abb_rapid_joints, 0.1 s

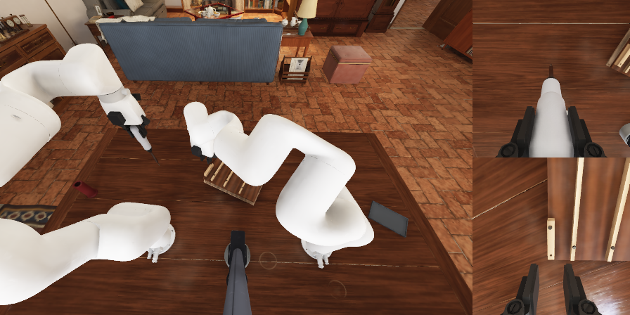R joints -74 -37 119 97 35 65 -120, 370 152 164, 2 1 -100, -42 -91 -2, 26. L joints 5 -35 -11 130 -6 85 -4, 360 384 336, 0 0 -100, 0 -100 0, 34. Camera -87 2 799, 59 2 -81, 3 -100 0
T_ROB_R: MoveAbsJ [-74.3,-37.3,119.1,97.2,35.0,65.4,-120.0], vmax, fine, tool0;
T_ROB_R: g_MoveTo 26.2;
T_ROB_L: MoveAbsJ [4.6,-34.7,-10.6,129.5,-6.0,84.8,-3.5], vmax, fine, tool0;
T_ROB_L: g_MoveTo 33.8;

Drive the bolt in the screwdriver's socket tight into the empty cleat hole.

T_ROB_L: MoveAbsJ [6.6,-34.0,-5.4,129.2,-2.8,84.6,2.5], vmax, fine, tool0;
T_ROB_L: g_MoveTo 0.0;
